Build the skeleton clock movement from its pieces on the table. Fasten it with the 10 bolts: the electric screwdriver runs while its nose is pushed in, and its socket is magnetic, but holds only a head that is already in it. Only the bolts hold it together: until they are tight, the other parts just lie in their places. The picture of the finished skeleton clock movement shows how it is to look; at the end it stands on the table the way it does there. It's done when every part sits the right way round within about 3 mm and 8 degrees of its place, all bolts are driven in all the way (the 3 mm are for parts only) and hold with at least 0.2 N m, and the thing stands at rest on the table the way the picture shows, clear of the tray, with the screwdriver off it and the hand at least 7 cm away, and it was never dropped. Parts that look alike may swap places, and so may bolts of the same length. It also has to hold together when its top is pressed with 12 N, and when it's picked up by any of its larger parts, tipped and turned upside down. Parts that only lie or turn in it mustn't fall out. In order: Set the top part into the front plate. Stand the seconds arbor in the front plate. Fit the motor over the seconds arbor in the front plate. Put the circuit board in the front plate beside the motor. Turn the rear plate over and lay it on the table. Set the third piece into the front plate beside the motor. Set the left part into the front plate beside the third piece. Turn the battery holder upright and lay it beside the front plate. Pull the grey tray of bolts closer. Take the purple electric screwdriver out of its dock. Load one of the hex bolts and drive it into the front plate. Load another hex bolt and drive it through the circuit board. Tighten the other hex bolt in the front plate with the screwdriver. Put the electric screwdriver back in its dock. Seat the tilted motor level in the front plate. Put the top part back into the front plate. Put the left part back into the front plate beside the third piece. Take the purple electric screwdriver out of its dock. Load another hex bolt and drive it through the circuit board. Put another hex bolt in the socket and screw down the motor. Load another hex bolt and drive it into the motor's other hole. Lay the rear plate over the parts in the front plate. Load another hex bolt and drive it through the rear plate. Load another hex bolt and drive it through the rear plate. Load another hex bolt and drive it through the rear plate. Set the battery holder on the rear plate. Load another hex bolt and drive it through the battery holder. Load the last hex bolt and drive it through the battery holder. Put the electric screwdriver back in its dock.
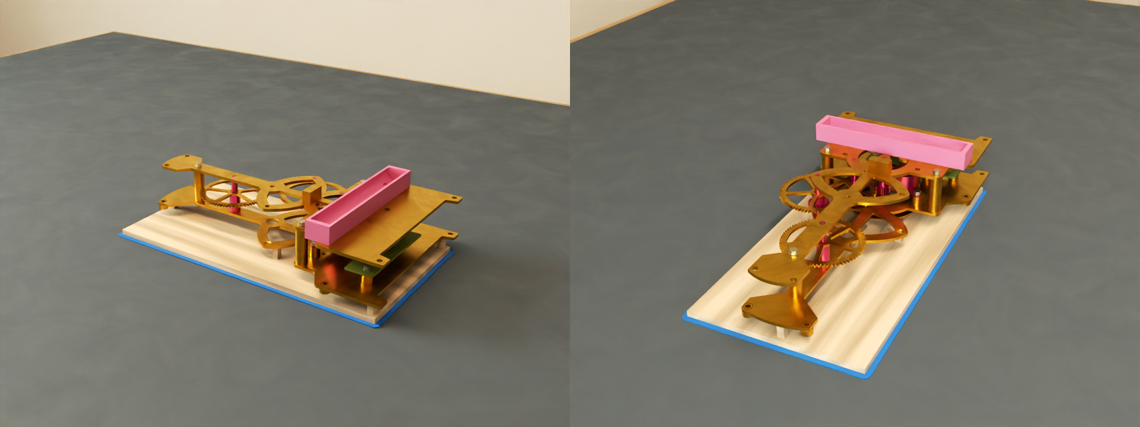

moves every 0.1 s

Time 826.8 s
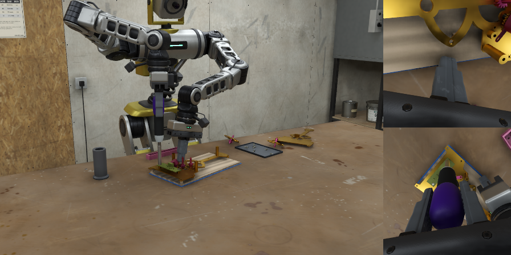C514 R475567539499600494484506599033e413495572 L490611560486598484414480454000e541545625

hold
hold
hold
hold
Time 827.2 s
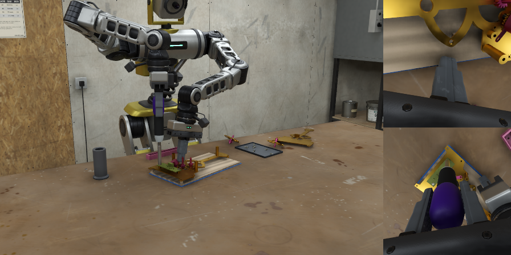C514 R475567539499600494484506599034e413495572 L490611560486598485414480454000e541545625

hold
hold
R500502498500500499500
R500502496
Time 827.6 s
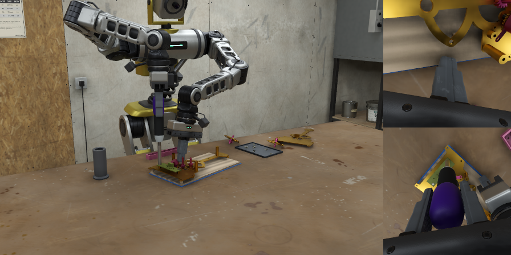C514 R475567539499600494484506599034e413495572 L490611560486598485414480454000e541545625

hold
R500502497500500500500
hold
hold
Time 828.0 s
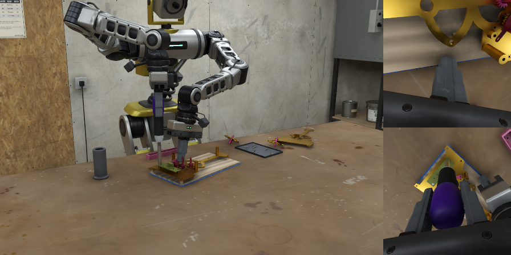C514 R475567538499600495484504599034e413495572 L490611560486598484414480454000e541545625

R500502497500500499500
R500503498
hold
hold
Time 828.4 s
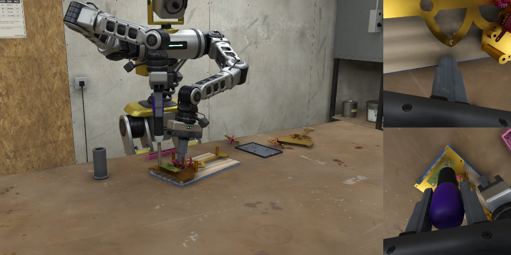C514 R475567538499600495484504599034e413495572 L490611560486598484414480454000e541545625

hold
hold
hold
hold
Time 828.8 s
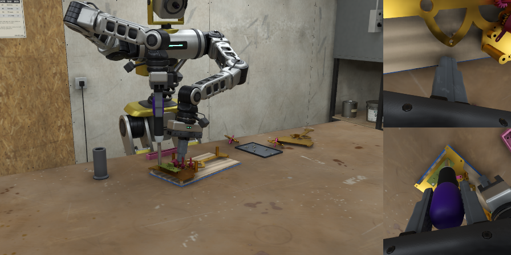C514 R475567538499600495484504599034e412495572 L490611560486598484414480454000e541545625

hold
R500503497
R500503496501500500500
hold
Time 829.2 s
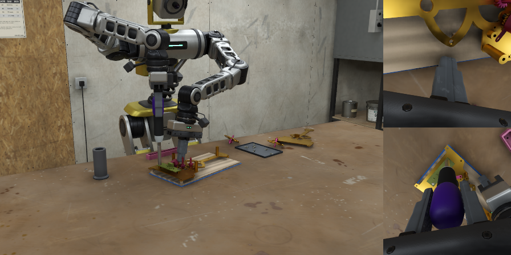C514 R475567538499600496484504599034e413496572 L490611560486598484414480454000e541545625

R500503496501500499500
R499504495501500499500
R499503495
R500502496501501499500
